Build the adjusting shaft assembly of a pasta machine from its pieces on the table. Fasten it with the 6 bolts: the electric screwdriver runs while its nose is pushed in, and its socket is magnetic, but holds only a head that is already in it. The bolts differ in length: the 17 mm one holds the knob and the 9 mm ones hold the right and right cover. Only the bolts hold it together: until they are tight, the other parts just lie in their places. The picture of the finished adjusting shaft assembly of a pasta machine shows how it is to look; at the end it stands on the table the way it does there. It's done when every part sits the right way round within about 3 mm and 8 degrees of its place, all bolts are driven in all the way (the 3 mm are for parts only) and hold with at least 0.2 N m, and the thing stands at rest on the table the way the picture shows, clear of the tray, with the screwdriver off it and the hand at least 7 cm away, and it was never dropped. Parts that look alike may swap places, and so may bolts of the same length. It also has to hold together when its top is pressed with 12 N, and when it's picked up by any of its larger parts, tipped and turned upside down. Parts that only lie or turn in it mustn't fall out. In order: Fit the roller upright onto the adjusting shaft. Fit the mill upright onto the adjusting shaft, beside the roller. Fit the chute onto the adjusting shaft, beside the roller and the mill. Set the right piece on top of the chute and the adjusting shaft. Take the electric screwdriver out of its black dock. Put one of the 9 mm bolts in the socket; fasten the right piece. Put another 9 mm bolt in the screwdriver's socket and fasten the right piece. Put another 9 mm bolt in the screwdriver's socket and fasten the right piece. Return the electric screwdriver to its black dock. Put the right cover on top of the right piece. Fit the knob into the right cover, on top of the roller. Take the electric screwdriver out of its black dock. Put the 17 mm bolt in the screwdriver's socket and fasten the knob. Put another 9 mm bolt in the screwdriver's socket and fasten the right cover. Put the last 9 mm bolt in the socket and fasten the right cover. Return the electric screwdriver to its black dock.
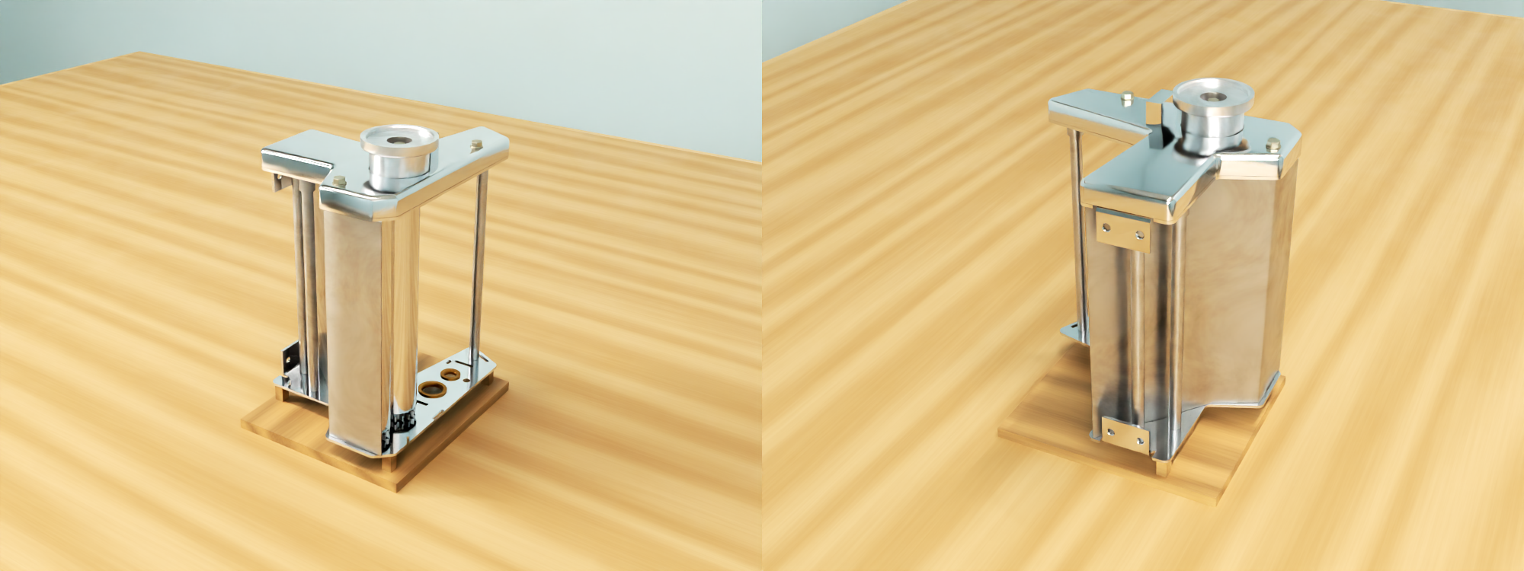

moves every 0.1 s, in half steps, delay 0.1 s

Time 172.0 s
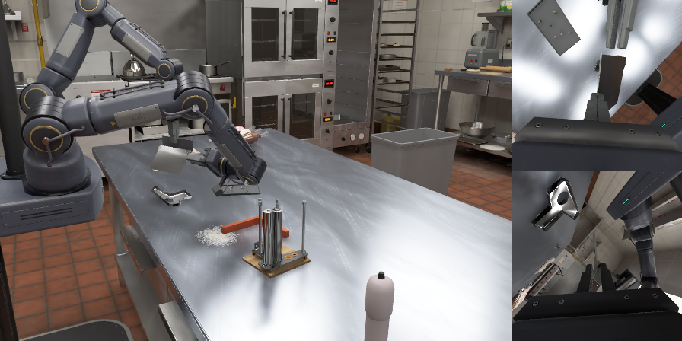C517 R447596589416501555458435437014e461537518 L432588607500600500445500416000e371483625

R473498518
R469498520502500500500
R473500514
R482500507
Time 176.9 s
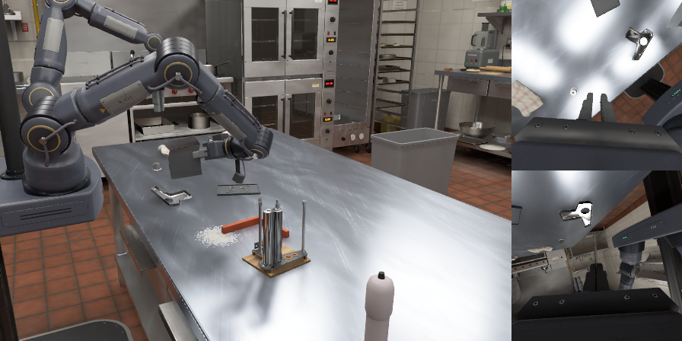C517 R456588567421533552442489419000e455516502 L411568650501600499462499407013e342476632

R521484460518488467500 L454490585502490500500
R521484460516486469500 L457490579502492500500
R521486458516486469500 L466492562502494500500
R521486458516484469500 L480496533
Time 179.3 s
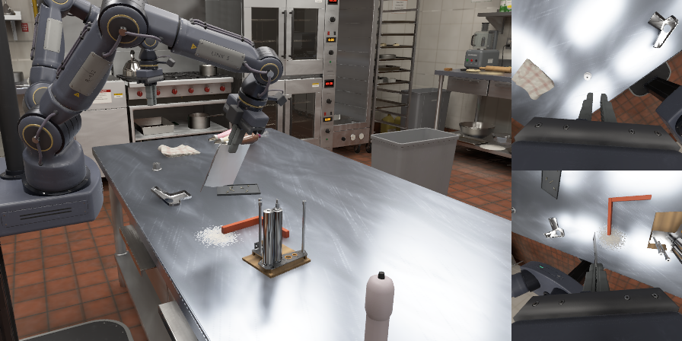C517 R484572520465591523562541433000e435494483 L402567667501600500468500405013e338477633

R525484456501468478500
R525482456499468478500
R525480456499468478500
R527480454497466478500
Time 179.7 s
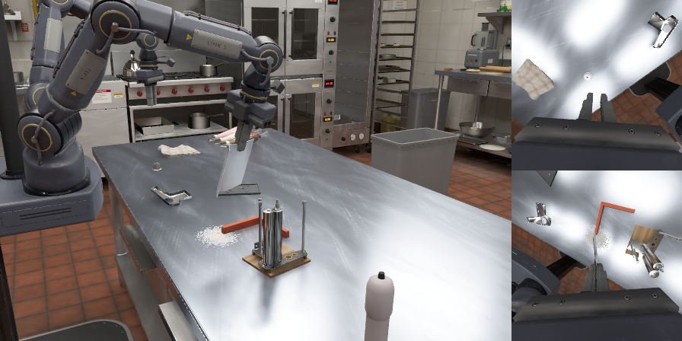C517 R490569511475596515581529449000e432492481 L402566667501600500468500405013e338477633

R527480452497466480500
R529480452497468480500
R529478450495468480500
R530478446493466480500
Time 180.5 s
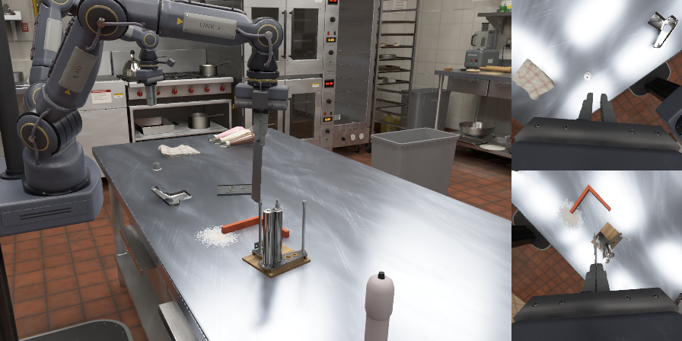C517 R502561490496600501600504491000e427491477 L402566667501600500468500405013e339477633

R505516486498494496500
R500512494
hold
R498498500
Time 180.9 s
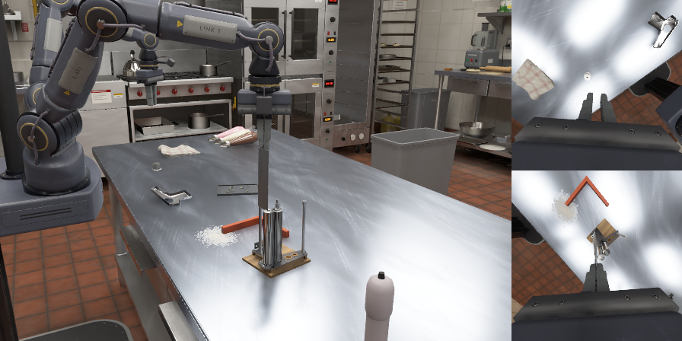C517 R504564487499600500600501495000e428491476 L402566667501600500468500405013e339477633

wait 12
R498500500
R498504500502500498500
R496508500
R496512500502500498500
R498520500
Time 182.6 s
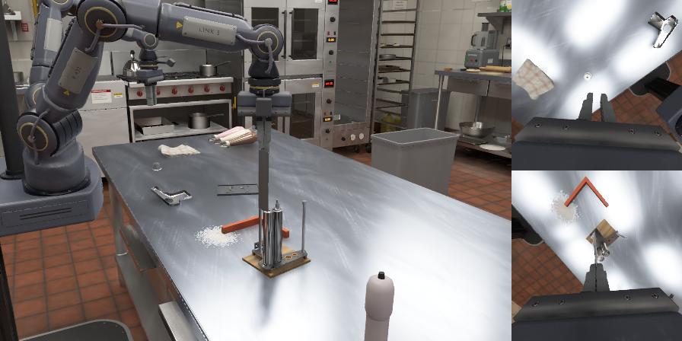C517 R504565488500600501600500495000e427491476 L402566667501600500468500405013e339477633

R498536500
R498552498
R498564498
R498570500e517524489
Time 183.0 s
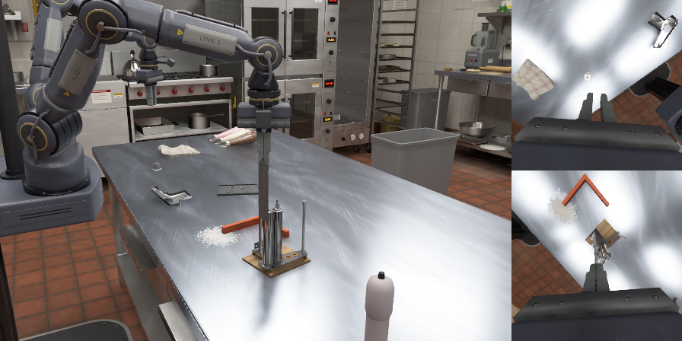C517 R504572488500600501600500495000e429493475 L402566667501600500468500405013e339477633

R496570502
R496568500
R498552500
R498538500
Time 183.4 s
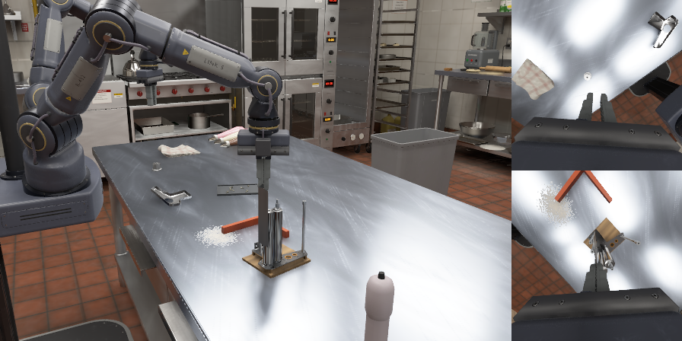C517 R504588488500600501600500495000e433497473 L402566667501600500468500405013e338477633

R498526500
R498520500502500500500
R498520500506500500500
R498522500510500501500
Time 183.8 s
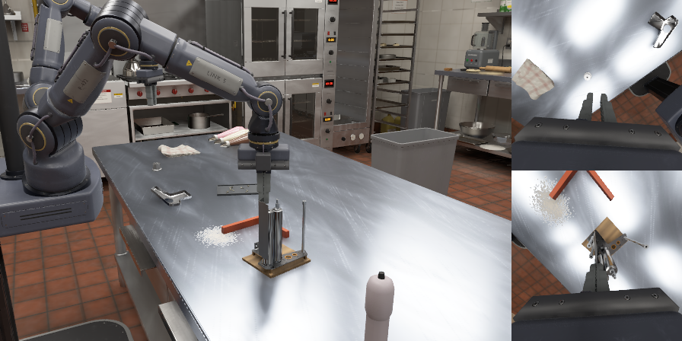C517 R504594488500600502600500495000e435500473 L402566667501600500468500405013e338477633

R498516500
R500508500
hold
hold
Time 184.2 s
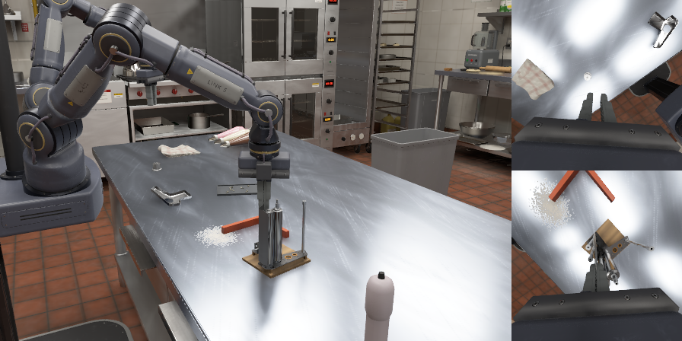C517 R504598488499600506600501495000e436502471 L402566667501600500468500405013e338477633

hold
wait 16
R496500502
hold
R498500500
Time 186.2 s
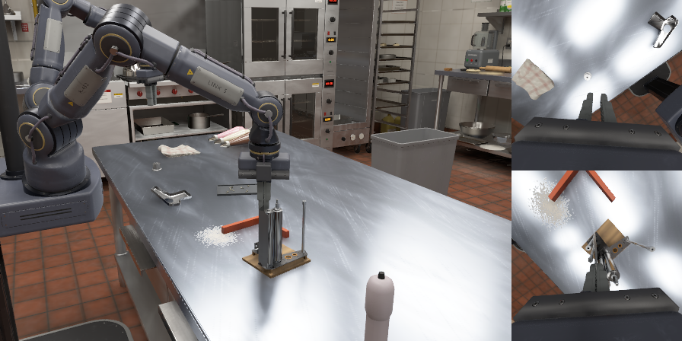C517 R504599488499600506600501495000e436502471 L402566667501600500468500405013e338477633

R498500500
R498502500
hold
hold
hold
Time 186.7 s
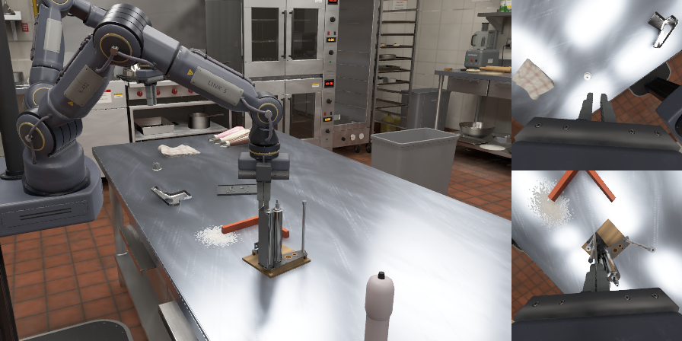C517 R504599488499600506600501495000e436503471 L402566667501600500468500405013e338477633

R498500500
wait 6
R498500498500500500500
R500500496
R500500496498502502500
hold
R498498500498500502500
hold
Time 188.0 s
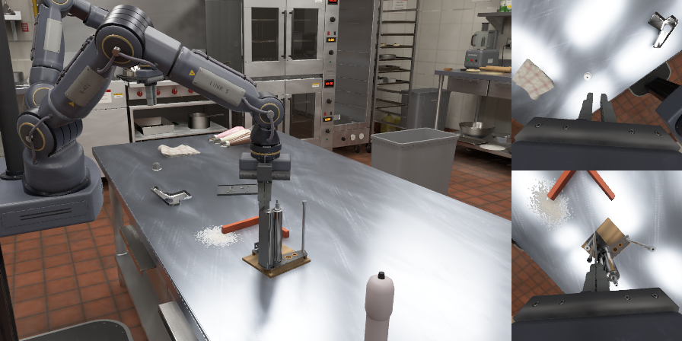C517 R504599488498600505600502495000e437503472 L402567667501600500468500405013e338477633

R498498498
R498498496
R500498494
R502500494
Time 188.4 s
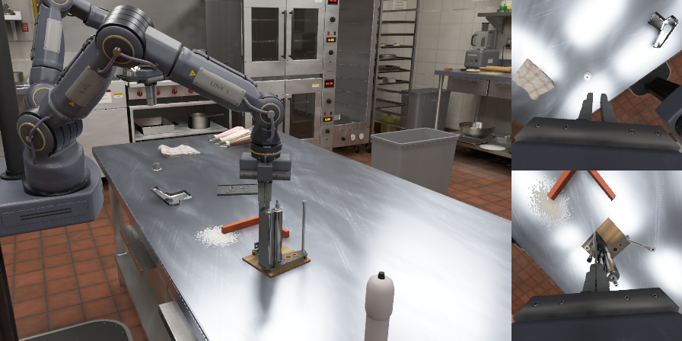C517 R504599487498600505600502495000e437503472 L402566667501600500468500405013e338477633

hold
R500498496
R498500498496498498500
R494500500
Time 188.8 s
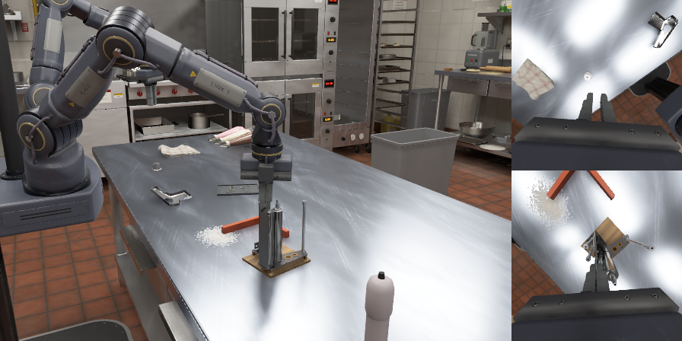C517 R504599487498600505600503495000e437504472 L402566668501600500468500405013e338477633

R492500505496496496500
R490498505496496498500
R490498505498494498500
hold
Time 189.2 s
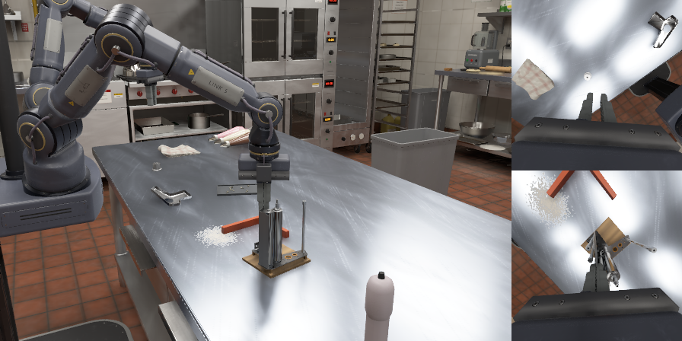C517 R504599488500600503600500497000e437502472 L402566667501600500468500405013e338477633

R496500502500500500500
R498500502500504502500
R500502502500508502500
R500500502500510502500
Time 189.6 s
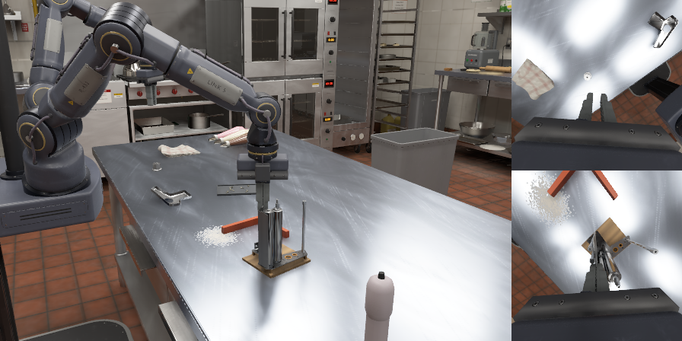C517 R503599488500600502600500498000e436502472 L402566667501600500468500405013e338477633

R500500502500510500500
R500500500500508500500
hold
R498500500498498502500
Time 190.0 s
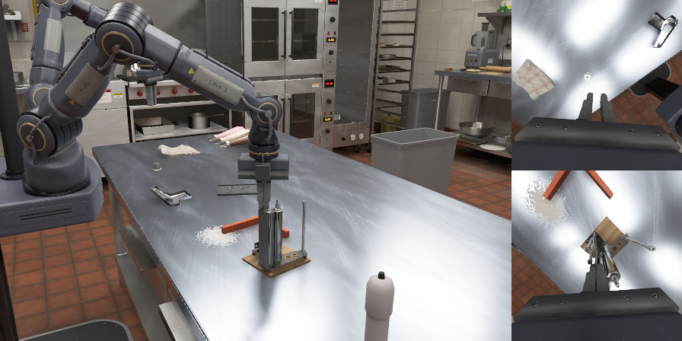C517 R504599488500600502600500491000e437502473 L402566667501600500468500405013e338477633

R496500502498494500500
R496500502498494500500
hold
R498500500
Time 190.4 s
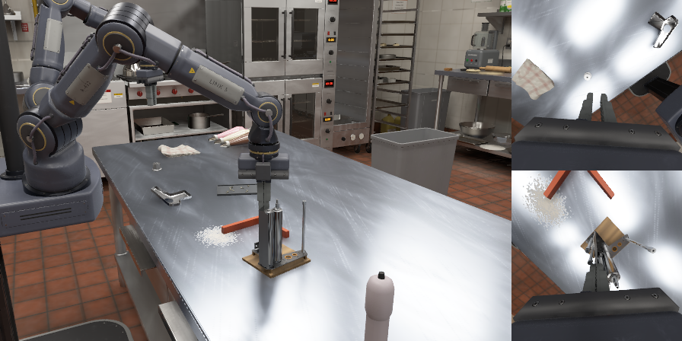C517 R504599488500600501600500494000e437502473 L402566668501600500468500405013e338477633

hold
hold
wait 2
Re507482544
R498498500
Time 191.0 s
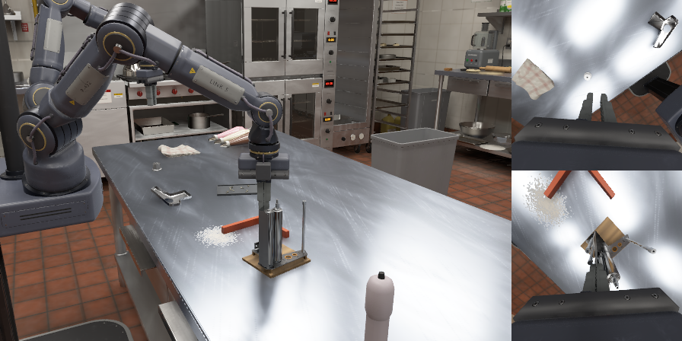C517 R504600488500600501600500494000e437501476 L402566667501600500468500405013e338477633

R498494500
R498492498502500500500
R500490494508498499500
R500492494510498501500
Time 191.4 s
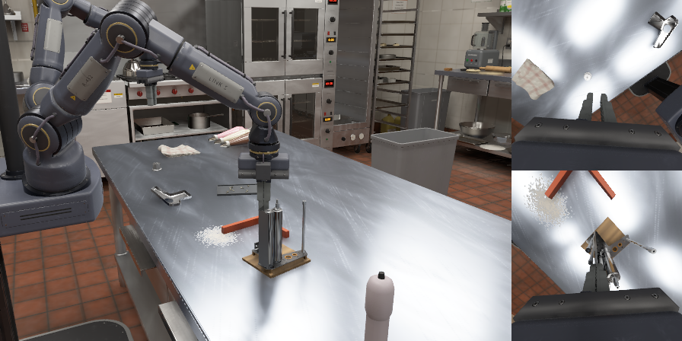C517 R504599488500600502600500495000e437499479 L402566667501600500468500405013e338477633

R500494496
hold
hold
hold
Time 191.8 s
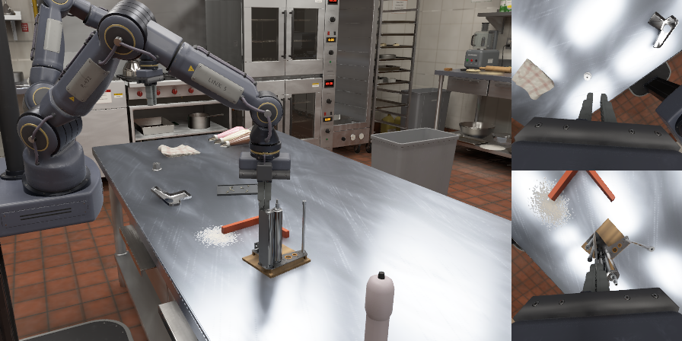C517 R504599488499600506600501496000e437500477 L402566667501600500468500405013e338477633

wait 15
R498498500
R498500500500502498500
hold
R498500500
R498500500
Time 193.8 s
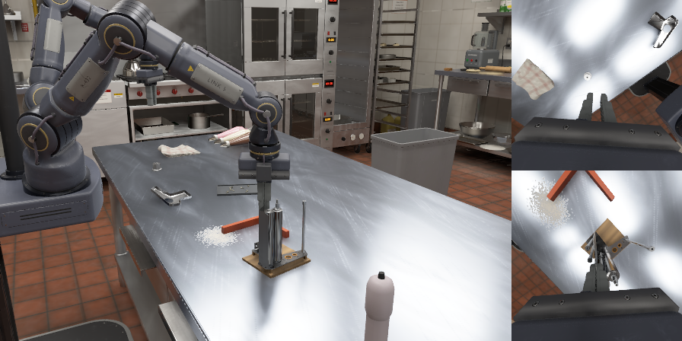C517 R504599488500600505600501495000e437500477 L402566667501600500468500405013e338477633

R498502500
hold
R498500500
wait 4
R498500500502500500500
R498500498
hold
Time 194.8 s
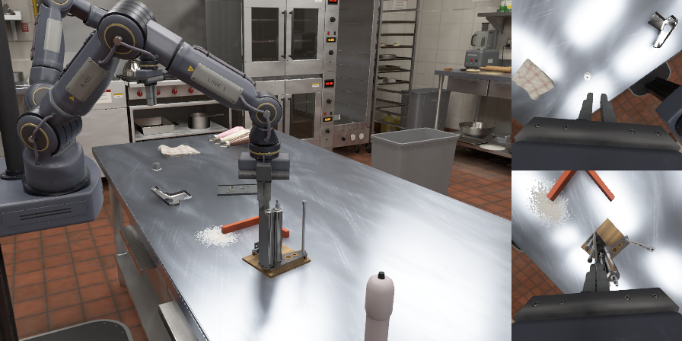C517 R504599488500600505600500495000e437500477 L402567667501600500468500405013e338477633

R498498498502500502500
R498498500500500502500
R498500500
R496500502498498502500
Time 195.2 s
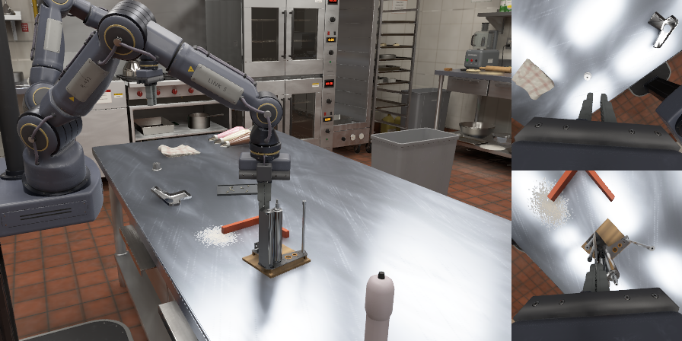C517 R504599487499600506600501495000e437500477 L402567667501600500468500405013e338477633

hold
R498498498498500502500
hold
R500500496
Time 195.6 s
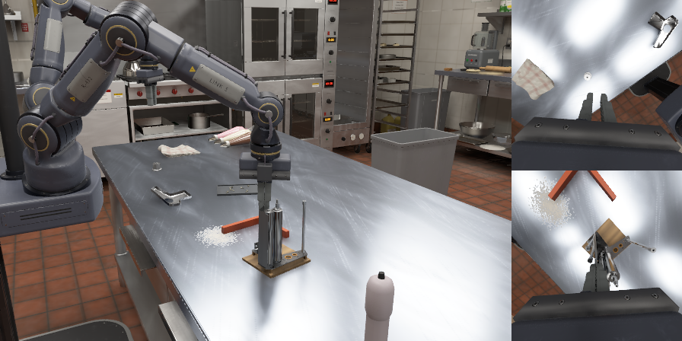C517 R504599488498600505600502495000e438500477 L402566667501600500468500405013e338477633

R500500494
R502500494
R502500494
hold
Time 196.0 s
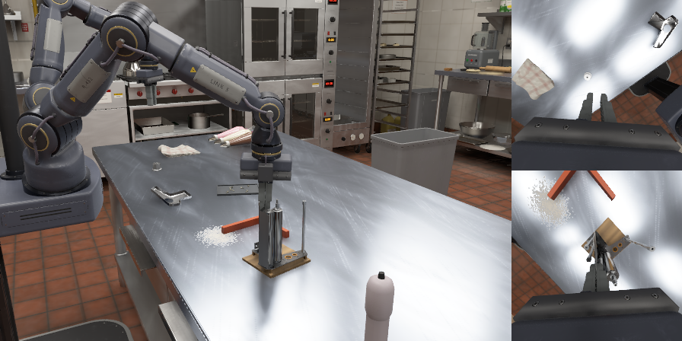C517 R504599487498600505600503495000e438501477 L402566668501600500468500405013e338477633

R496500498498500498500
R494500502496498496500
R492498505496496496500
R490498505498494498500
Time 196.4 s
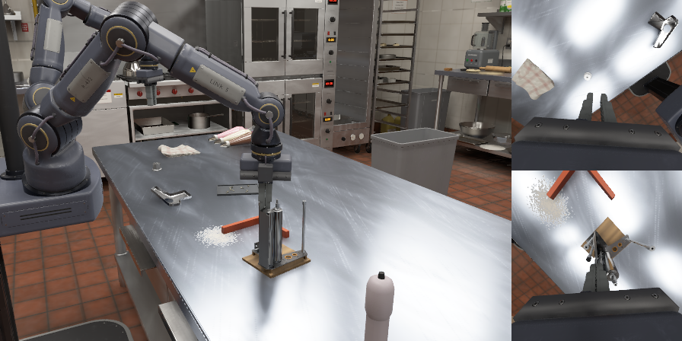C517 R504599487499600504600501496000e438500477 L402566668501600500468500405013e338477633

R490498505500494498500
R492498505500496500500
R496498502500500502500
R498500502500504502500
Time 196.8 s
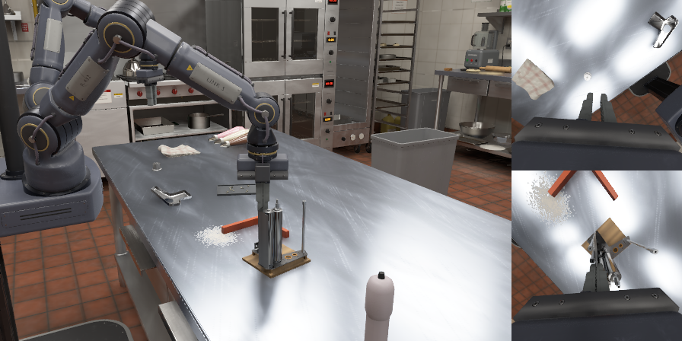C517 R503599488500600503600500499000e437499477 L402566667501600500468500405013e338477633

R500500502500508500500
R500500502500510500500
R500500502500510502500
R500500502500508502500
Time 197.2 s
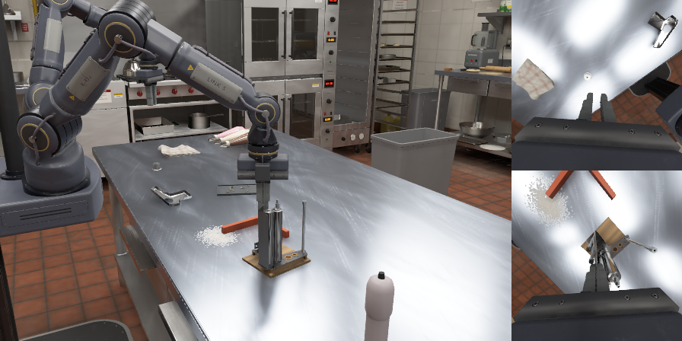C517 R503600488500600502600500495000e437499478 L402566667501600500468500405013e338477633

hold
R498500502500498500500
R496500502498494500500
R496500502498494500500
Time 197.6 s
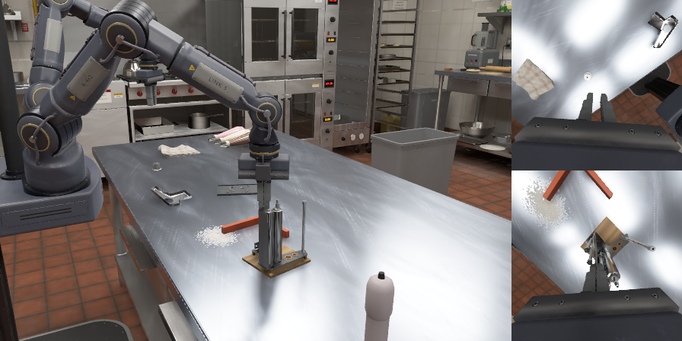C517 R504599488500600502600500492000e438499479 L402566667501600500468500405013e338477633

hold
hold
R498498498
hold
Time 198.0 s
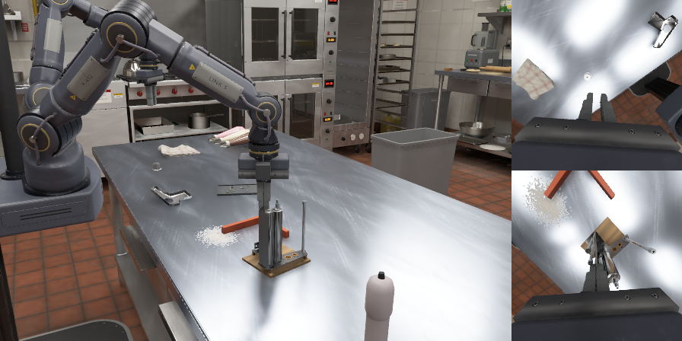C517 R504599488500600501600500495000e437499479 L402567667501600500468500405013e338477633

hold
R498498500
Re505496518
R498498500500498500500
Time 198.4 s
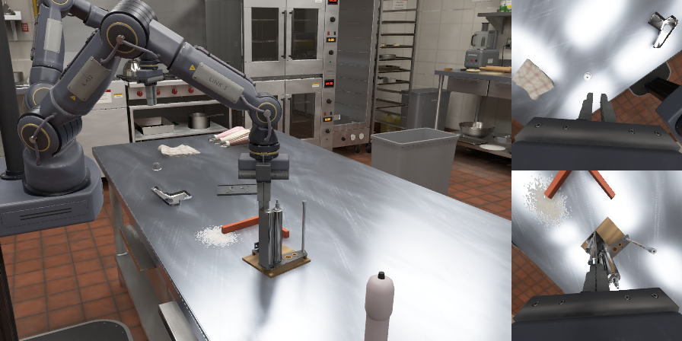C517 R504600488500600501600500495000e438499479 L402566667501600500468500405013e338477633

R498500500
R498502500498500502500
R496502500
R496502500
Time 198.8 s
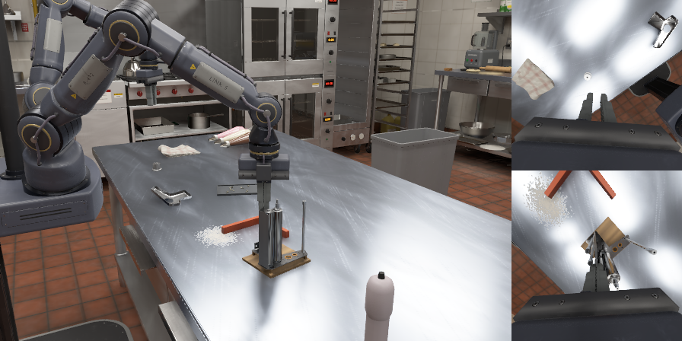C517 R504600489499600500600501495000e438499481 L402566667501600500468500405013e338477633

R496502500500500500500
R498502500
hold
hold
hold
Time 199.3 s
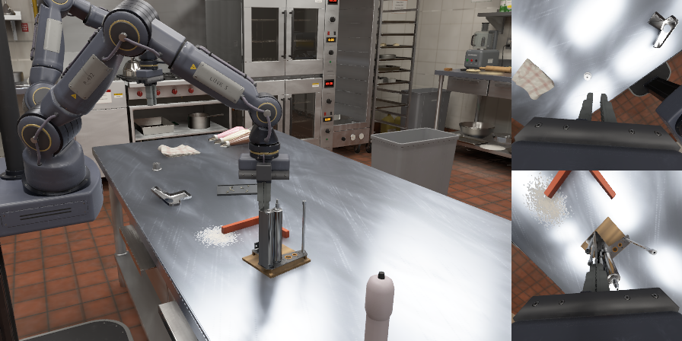C517 R504600489500600500600501495000e438499481 L402567667501600500468500405013e338477633

hold
R498502500500500500514
R498502500500500500509
hold
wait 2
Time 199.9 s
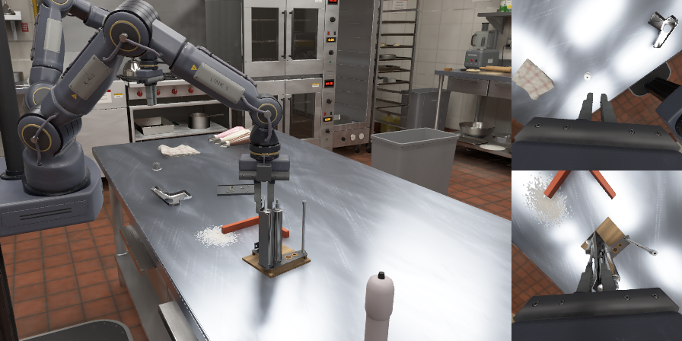C517 R504600489499600500600501495015e439499481 L402567667501600500468500405013e338477633

hold
hold
R498490500
R498480500
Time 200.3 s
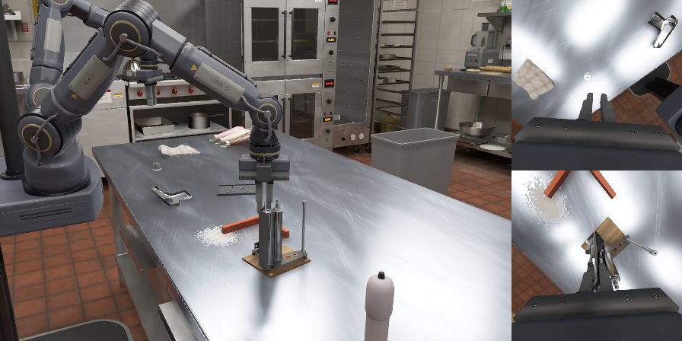C517 R504600489499600500600501495009e439499481 L402566667501600500468500405013e338477633

R498466500
R498456498
R498454498
R498460500
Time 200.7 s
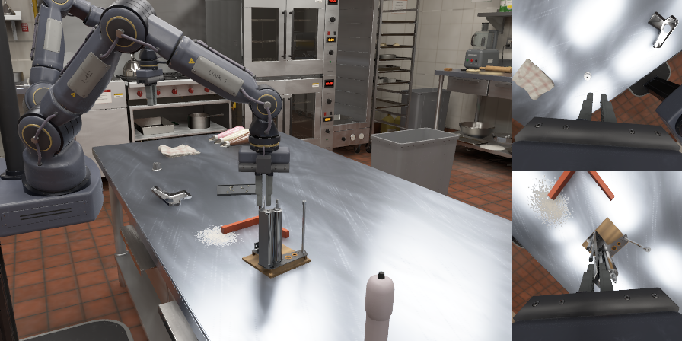C517 R504594488499600500600501495009e436497481 L402566667501600500468500405013e338477633

R498476500
hold
R498498500
hold
hold
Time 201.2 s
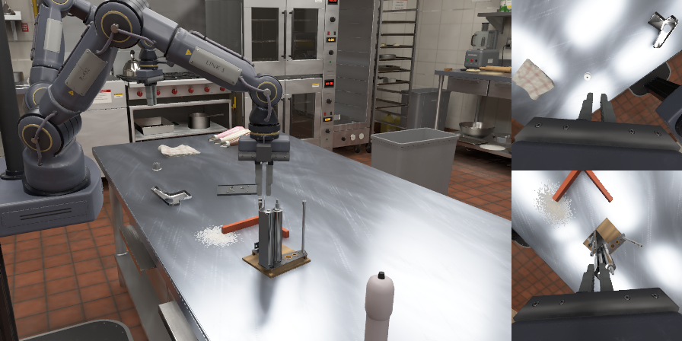C517 R504589488499600500600501495009e434495481 L402566667501600500468500405013e338477633

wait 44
R490492507
R477478522
R461462541
R448454558
R440452564
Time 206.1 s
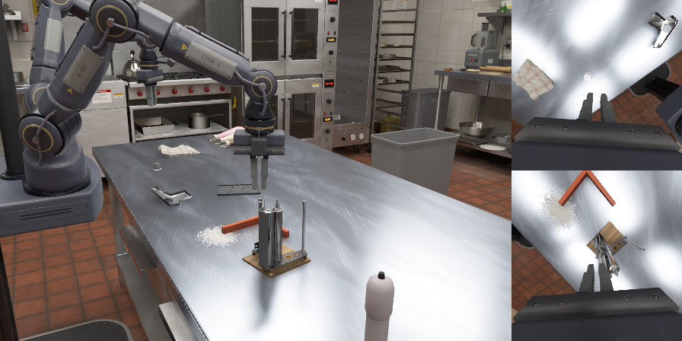C517 R499584494500600500600500495009e428489483 L402566667501600500468500405013e338477633

R438452566
R436452566500502500500
R436452566
R438454562
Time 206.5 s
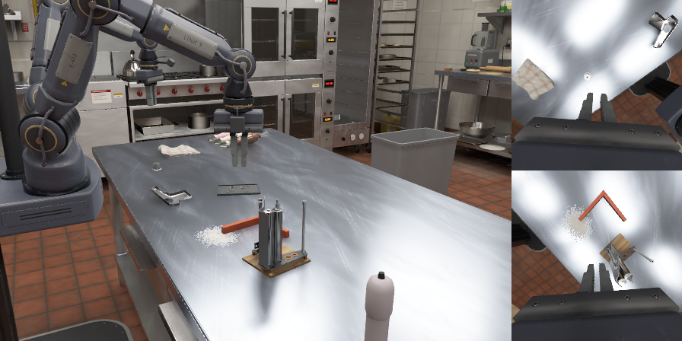C517 R488576506500600500600500495009e420483485 L402567668501600500468500405013e338477633

R444458558
R457468545
R478482524
hold
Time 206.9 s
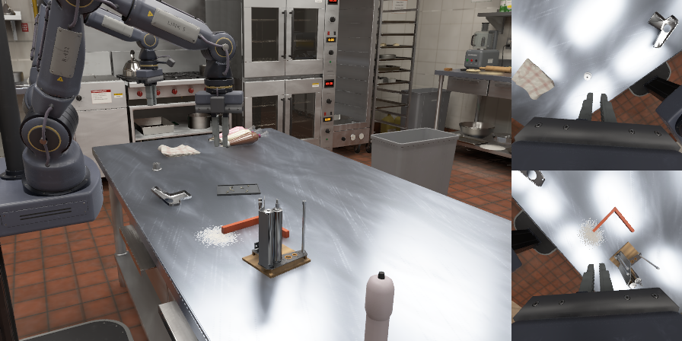C517 R477568518500600500600500494009e412478486 L402567668501600500468500405013e339477633

hold
hold
hold
hold
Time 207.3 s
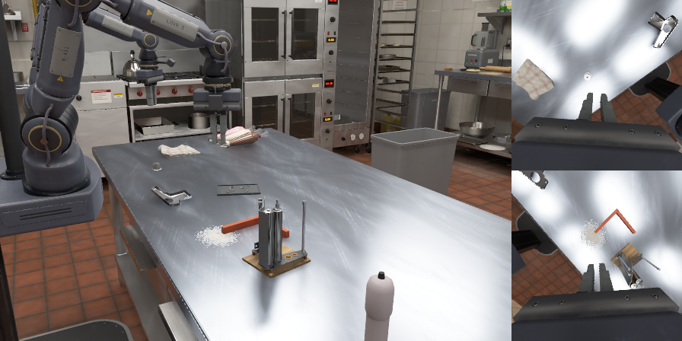C517 R476567519500600500600500494009e412478486 L402567668501600500468500405013e339477633

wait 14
B500498500
B500493500
B500486500
B500478500
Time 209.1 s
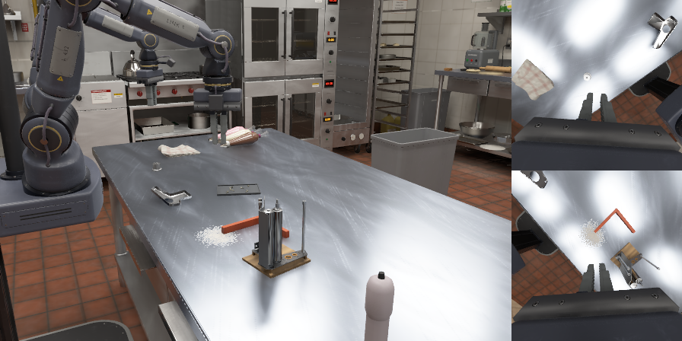C517 R477567518500600500600500494009e412478485 L403567666501600500468500405013e339477632

B500470500
B500463500
B500456500
B500450500
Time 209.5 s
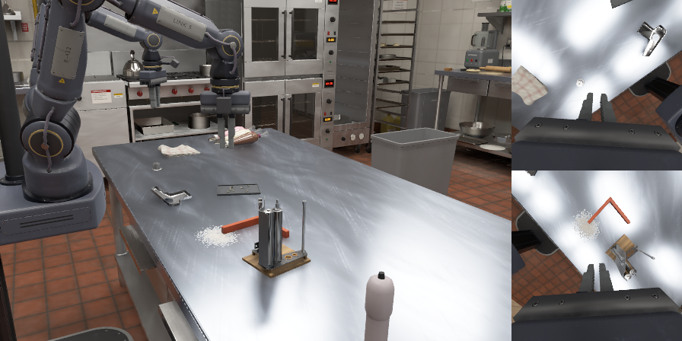C517 R483567506500600500600500494009e418478475 L409567654501600500468500405013e344477622

B499444500
B499439500
B500434500
B500431500
